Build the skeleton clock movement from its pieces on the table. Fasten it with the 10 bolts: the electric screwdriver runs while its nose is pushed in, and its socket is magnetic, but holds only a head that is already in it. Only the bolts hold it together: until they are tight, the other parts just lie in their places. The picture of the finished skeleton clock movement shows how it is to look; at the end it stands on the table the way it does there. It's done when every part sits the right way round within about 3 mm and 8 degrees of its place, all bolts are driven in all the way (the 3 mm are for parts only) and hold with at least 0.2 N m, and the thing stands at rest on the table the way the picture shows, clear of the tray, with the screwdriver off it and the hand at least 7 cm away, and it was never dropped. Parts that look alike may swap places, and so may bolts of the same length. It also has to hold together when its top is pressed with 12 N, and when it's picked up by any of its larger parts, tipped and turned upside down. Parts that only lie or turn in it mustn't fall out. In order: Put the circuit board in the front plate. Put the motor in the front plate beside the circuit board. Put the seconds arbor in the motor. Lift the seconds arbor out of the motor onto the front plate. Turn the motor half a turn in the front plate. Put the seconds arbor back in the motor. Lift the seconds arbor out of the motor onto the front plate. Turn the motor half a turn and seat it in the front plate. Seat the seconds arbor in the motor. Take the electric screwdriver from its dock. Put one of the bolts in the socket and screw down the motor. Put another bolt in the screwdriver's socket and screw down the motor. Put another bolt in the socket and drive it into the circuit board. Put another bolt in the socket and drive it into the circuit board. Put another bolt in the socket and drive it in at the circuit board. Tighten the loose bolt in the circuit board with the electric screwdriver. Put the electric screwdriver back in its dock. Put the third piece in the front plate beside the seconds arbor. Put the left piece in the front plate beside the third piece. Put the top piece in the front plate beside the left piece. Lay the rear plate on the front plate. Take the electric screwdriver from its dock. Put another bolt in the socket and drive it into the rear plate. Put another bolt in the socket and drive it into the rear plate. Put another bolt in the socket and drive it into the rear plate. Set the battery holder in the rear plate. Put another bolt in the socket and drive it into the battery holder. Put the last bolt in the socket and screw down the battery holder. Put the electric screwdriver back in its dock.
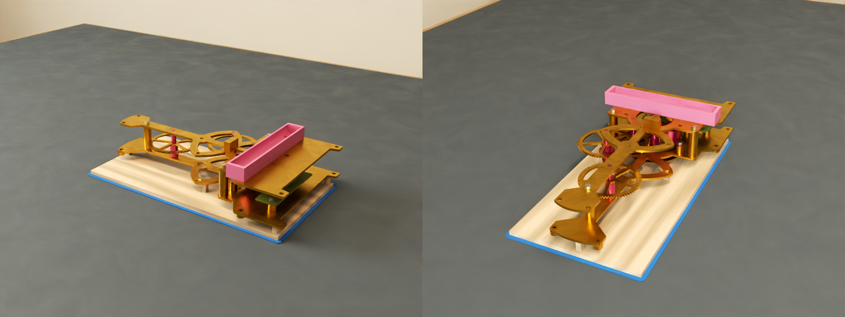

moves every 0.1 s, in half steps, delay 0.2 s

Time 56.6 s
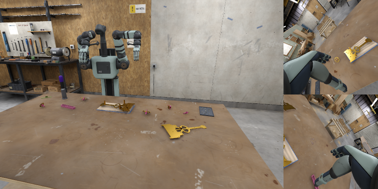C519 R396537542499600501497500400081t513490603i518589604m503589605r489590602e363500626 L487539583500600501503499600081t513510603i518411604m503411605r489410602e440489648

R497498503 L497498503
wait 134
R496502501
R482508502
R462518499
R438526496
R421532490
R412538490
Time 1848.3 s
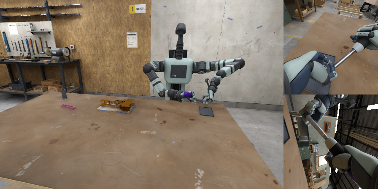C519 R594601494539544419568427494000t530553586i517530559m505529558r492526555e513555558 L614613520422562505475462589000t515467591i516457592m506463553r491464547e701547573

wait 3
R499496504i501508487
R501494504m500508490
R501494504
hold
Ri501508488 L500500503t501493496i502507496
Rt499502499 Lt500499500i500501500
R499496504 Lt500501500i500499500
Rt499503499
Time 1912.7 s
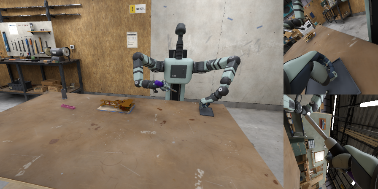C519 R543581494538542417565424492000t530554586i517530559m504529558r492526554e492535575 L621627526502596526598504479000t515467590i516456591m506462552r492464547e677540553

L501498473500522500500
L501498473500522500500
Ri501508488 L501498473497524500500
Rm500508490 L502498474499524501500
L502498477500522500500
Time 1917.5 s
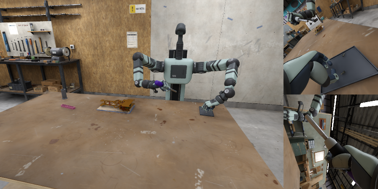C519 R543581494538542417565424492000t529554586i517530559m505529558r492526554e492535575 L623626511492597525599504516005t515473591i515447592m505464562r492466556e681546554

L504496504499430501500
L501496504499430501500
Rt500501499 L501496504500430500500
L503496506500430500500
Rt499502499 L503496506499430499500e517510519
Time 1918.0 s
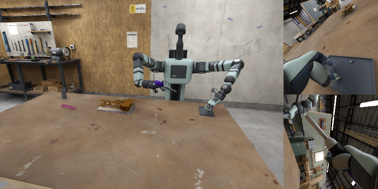C519 R543581494538542417565424492000t530553586i517530559m505529558r492526554e492535575 L623625511478597515568504573005t515473591i515447592m505464562r492466556e696549566

L503498506499430499500
L503498506500432500500
Rt499503499 L502498507500430500500
L500498506500432500500
Rt498504498 L500496506499434499500
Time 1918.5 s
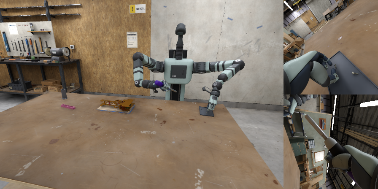C519 R543581494538542417565424492000t530553586i517530559m505529558r492526554e492535575 L624625512474597501516504599005t515473591i515447592m505464562r492466556e696548567

Rm499508491 L500496506499436499500e409458430
L499498504500438500500
Rt499502498 L499500504501438499500
Rt500502499m500508490 L500498506500434497500e343446449
Rt500501499 L500496506499434499500e340442471
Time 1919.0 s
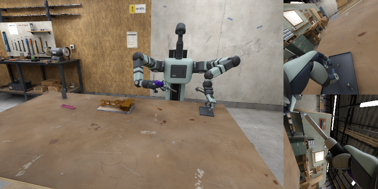C519 R543581494538542417565424492000t529554586i516530559m504530558r492526554e492535575 L624624513478597486459504591005t515473591i515447592m505464562r492466556e672538551

L501496504499442499500e368456490
Rt499502499m501508490 L503498503500456497500e404472502
L504498504501468499500e431480506
Rt498503499 L503498503500478500500e455486507
Rt498503498
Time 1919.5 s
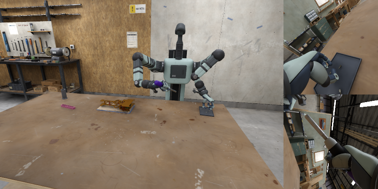C519 R543581494538542417565424492000t530553586i517530559m505530558r492526554e492535575 L624624513488597477423505563005t515473591i515447592m505464562r492466556e641527549

hold
Rt499502499
hold
hold
hold
hold
hold
hold
hold
Rm500508490
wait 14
L497502497500496500500e487500499
Rm500508489 L494506492500494500500e476502499
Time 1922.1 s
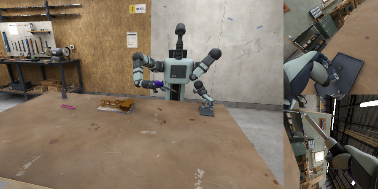C519 R543581494538542417565424492000t529553586i517530559m505530558r492526554e492535575 L624624513488597477420505560005t515473591i515447592m505464562r492466556e638526549

L490512487500494500500e469506498
L490516487500492500500
L493516493
L499514499
L501508501
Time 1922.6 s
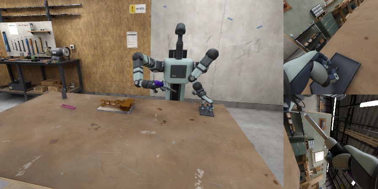C519 R543581494538542417565424492000t529553586i517530559m504529558r492526554e492535575 L622627510490597476417505555005t515473591i515447592m505464562r492466556e632528548

Rt499503498 L503502503499500501500
hold
Rm500508490 L501498501
hold
Rt499504498 L501500501
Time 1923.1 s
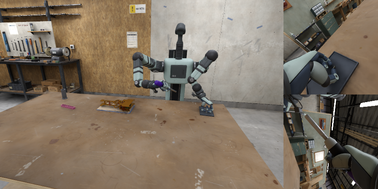C519 R543581494538542417565424492000t529554586i517530559m504529558r492526554e492535575 L622629510489596476417505555005t515473591i515447592m505464562r492466556e632529548

Rr499509490 L501504501
L501504501
Rt499504497 L503504503
hold
hold
Rt498504497 L501500501
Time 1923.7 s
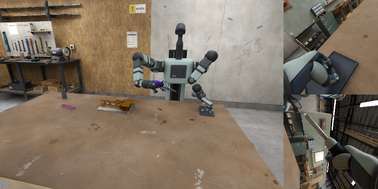C519 R543581494538542417565424492000t529555585i517530559m504529558r492527555e492535575 L622630510489596476417505555005t515473591i515447592m505464562r492466556e631530548

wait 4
Rr500509489 Lt500501500
Rt498504498 Li500501500
Lt500497500i500504500
Rt499502499r499509489 Lt500496500i500505500
Rt500501500 Lt500496500i501506499
Ri502508488 Lt500497500i501506499
Rm501508490 Lt500497500i501505499
Li500504500
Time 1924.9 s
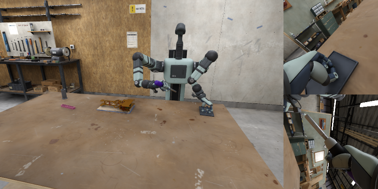C519 R543581494538542417565424492000t530554586i517530559m504529558r492527555e492535575 L622630510489596476417505555000t515469590i516455591m505464562r492466556e631530548

L500500503t500501500i499500500
Lt500498499i500502499m500500499r500500499
Rm500508490 L501502501t500497498i501504498m500500497r500500497
Ri501508488 Lt500496498
Li501505497m500500497
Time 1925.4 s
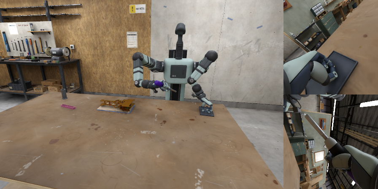C519 R543581494538542417565424492000t530553586i517530559m505529558r492527555e492535575 L622630510489596476417505555000t515468590i516457591m505464561r492466554e631530547

Lm500500497r500500498
Rr499509488 Lr500500498
Li501504498m500500497r500500498
Lr500500498
Lm500500498r500500498
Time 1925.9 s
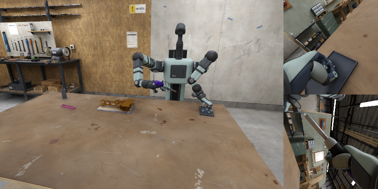C519 R543581494538542417565424492000t530553586i517530559m505529558r492526554e492535575 L622630510489596476417505555000t515468590i516457591m505463557r492466551e631530547

Rt498503498 Lm500500498r500499498
Lt501495498i500505497m500499499
L501498501t501494498
Rt498503498i501508489 L503494500t501494497i501506496m500500501r500500501
Rt498504498m500508490 L503492503t501493497i501507496
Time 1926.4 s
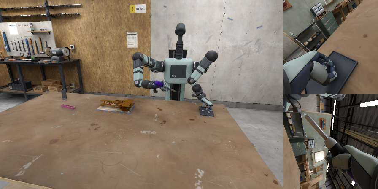C519 R543581494538542417565424492000t529554586i517530559m505529558r492526554e492535575 L622630510489596476417505555000t515468590i516457591m505463554r492465548e631530547

L503494503t501492496i500508495
hold
Lt502491495i498509494
Rr500509489 Lt503490494r500499499
Lt503489494i501510493m500499499
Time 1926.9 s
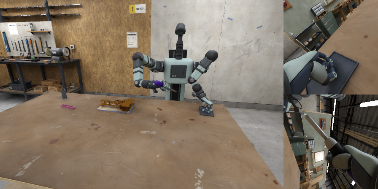C519 R543581494538542417565424492000t529554586i516530559m505529558r492526554e492535575 L622629510489596476417505555000t514468590i517457592m505463555r492465549e632529548

Rt499504497
Lt503488493i502511492r500500499
R506498503t499505497 L500492503m500500499
R510500504m500508491 L501482504t503487492
R516502504r499509489 L500476506500502503500r500499499
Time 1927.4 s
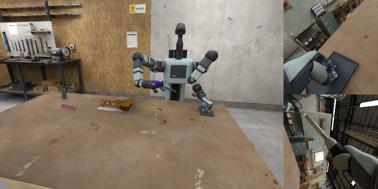C519 R543581494538542417565424492000t529554585i516530559m505529558r493526554e492535575 L622629510489596476417505555000t514468590i516457592m505462554r492464548e632529548

R523504502 L500478506502506507500
R530508501 L499482507500508511500m500500499
R534510502 L497488509500510514500
R538510503 L497488509499512516500
R541512503i502508488 L497488511499514518500
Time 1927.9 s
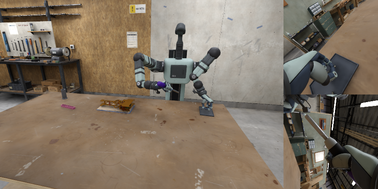C519 R550583494538542417565424492000t529555586i516530559m505530558r492526554e495536572 L621623511479595478421497561000t515468590i516457592m505462553r492463547e639523550

R541514501m500508490 L497488511500516520500
R540512499 L496488510500516520500
R540510499t499502499 L495488509499516518500
R538510501t499501500 L496488510499516518500
R541512501 L497488511500516520500
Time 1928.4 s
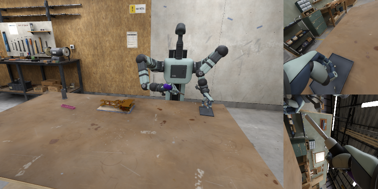C519 R561587493538542417565424492000t529554586i517530559m504530558r492526554e501539568 L619620514460590482432484571000t515468590i516457592m505462553r492463547e655521554

R544512501t499501499 L497490511500514520500
R545512499 L497490511500514520500
R542514499 L496488510499516518500
R541514501 L496488510499516518500
R544516503 L496488510500516520500
